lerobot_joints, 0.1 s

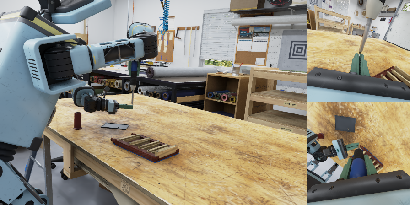R joints 129 15 -84 78 -79 101 5, 533 -48 332, 0 1 -100, 87 -49 0, 32. L joints 93 23 -108 111 -33 -67 -74, 525 -42 152, 87 -49 -6, -49 -87 2, 2. Torso joints 419. Base. Camera -310 -1119 447, 67 72 -19, 74 -67 6
{"right_j1.pos": 128.8, "right_j2.pos": 14.9, "right_j3.pos": -84.2, "right_j4.pos": 78.2, "right_j5.pos": -78.9, "right_j6.pos": 101.3, "right_j7.pos": 4.6, "right_grip.pos": 29, "left_j1.pos": 92.7, "left_j2.pos": 22.6, "left_j3.pos": -107.8, "left_j4.pos": 111.2, "left_j5.pos": -32.6, "left_j6.pos": -66.5, "left_j7.pos": -73.9, "left_grip.pos": 2, "t1.pos": 419.5, "forward.pos": 0.0, "left.pos": 0.0, "turn_left.pos": 0.0}

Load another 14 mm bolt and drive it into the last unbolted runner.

{"right_j1.pos": 128.5, "right_j2.pos": 15.2, "right_j3.pos": -84.3, "right_j4.pos": 78.7, "right_j5.pos": -79.2, "right_j6.pos": 101.0, "right_j7.pos": 4.8, "right_grip.pos": 0, "left_j1.pos": 92.7, "left_j2.pos": 22.6, "left_j3.pos": -107.8, "left_j4.pos": 111.2, "left_j5.pos": -32.5, "left_j6.pos": -66.6, "left_j7.pos": -73.9, "left_grip.pos": 3, "t1.pos": 419.6, "forward.pos": 0.0, "left.pos": 0.1, "turn_left.pos": 0.0}
